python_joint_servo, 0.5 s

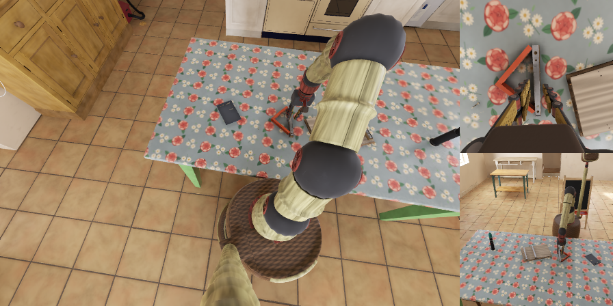R joints 37 16 37 90 0 37 -16, 471 -335 815, 1 -1 -100, -36 -93 1, 30. Torso joints 155. Base. Camera 33 169 1623, 38 -13 -91, -31 -95 0
arm.servo_j([0.647, 0.285, 0.644, 1.568, -0.003, 0.638, -0.273])
arm.gripper.move(0.030)
torso.move(0.155)
base.move(0.000, 0.000, 0.000)

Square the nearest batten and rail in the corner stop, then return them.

arm.servo_j([0.648, 0.291, 0.649, 1.566, -0.003, 0.628, -0.273])
